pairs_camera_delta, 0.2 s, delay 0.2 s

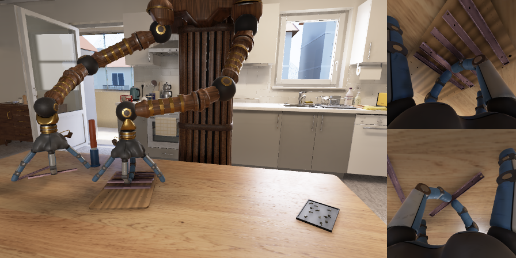R -597 189 935, -1 98 20, 54 17 -82, 6, tips 0 -13 163, 132 0 169, 0 13 163, -132 0 169. L -258 212 886, -1 98 18, -4 -18 98, 6, tips 0 13 164, 138 0 165, 0 -13 164, -132 0 168. Base. Camera 408, 1 -98 -20

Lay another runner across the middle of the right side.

R: position x=+0 y=+0 z=+0 grip=-6 thumb thumb_x=+0 thumb_y=+2 thumb_z=-2 index index_x=+0 index_y=+0 index_z=-1 middle middle_x=+0 middle_y=-4 middle_z=-3 ring ring_x=+0 ring_y=+0 ring_z=+0 | L: position x=+0 y=+3 z=+2 grip=-6 thumb thumb_x=+0 thumb_y=-3 thumb_z=-3 index index_x=+0 index_y=+0 index_z=+0 middle middle_x=+0 middle_y=+5 middle_z=-3 ring ring_x=+0 ring_y=+0 ring_z=+0 | base forward=+0 left=+0 turn_left=+0.0
